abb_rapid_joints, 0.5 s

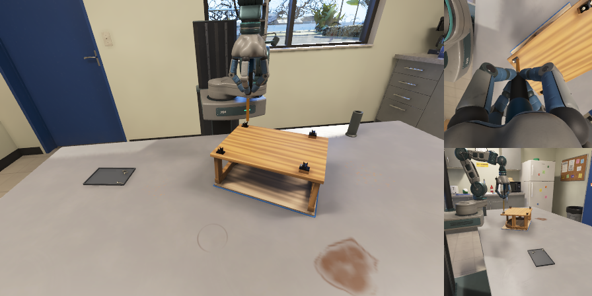R joints -46 67 -28 134 0 74 6, 355 50 278, 0 0 -100, 88 -47 0, 16, tips 0 -17 154, 18 0 155, 0 18 155, -18 0 155. Torso joints 585. Base. Camera 1024 -125 448, -86 10 -51, 14 99 -4
MoveAbsJ [-45.8,66.8,-28.3,134.3,0.3,74.0,6.4], vmax, fine, tool0;
g_MoveTo 16.1;
Set_thumb [0.0,-17.4,154.4];
Set_index [18.0,0.0,154.6];
Set_middle [0.0,17.7,154.8];
Set_ring [-17.8,0.0,154.7];
Set_torso [584.5];
Set_base [0.0,0.0,0.0];

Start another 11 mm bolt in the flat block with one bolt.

MoveAbsJ [-45.6,66.8,-28.1,135.4,0.1,72.8,6.3], vmax, fine, tool0;
g_MoveTo 1.2;
Set_thumb [1.0,1.6,143.4];
Set_index [-15.0,-3.0,130.6];
Set_middle [4.0,-13.3,131.8];
Set_ring [13.2,-3.0,132.7];
Set_base [0.1,-0.1,0.0];
